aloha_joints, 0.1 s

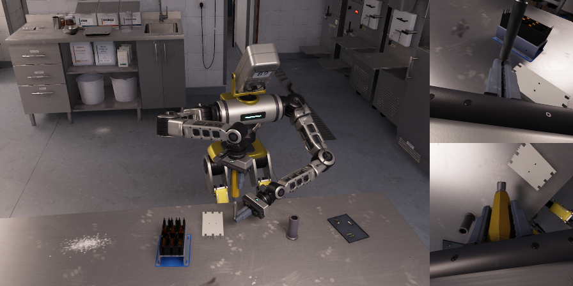R joints 113 41 -98 90 -73 97 103, 472 -202 1014, 0 0 -100, -81 -58 0, 30. L joints 55 12 -84 85 -139 8 15, 467 -190 843, 33 -92 -22, -94 -34 0, 3. Torso joints 339. Base. Camera 1615 -610 1864, -84 24 -49, 28 96 0
[0.963, 0.217, -1.466, 1.482, -2.418, 0.144, 0.267, 0.03, 1.968, 0.721, -1.711, 1.575, -1.275, 1.697, 1.804, 0.27, 0.339, 0.000, 0.000, 0.000]

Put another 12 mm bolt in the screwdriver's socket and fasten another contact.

[0.963, 0.218, -1.464, 1.484, -2.419, 0.142, 0.266, 0.00, 1.977, 0.720, -1.720, 1.573, -1.268, 1.694, 1.956, 0.00, 0.339, 0.000, 0.000, 0.000]
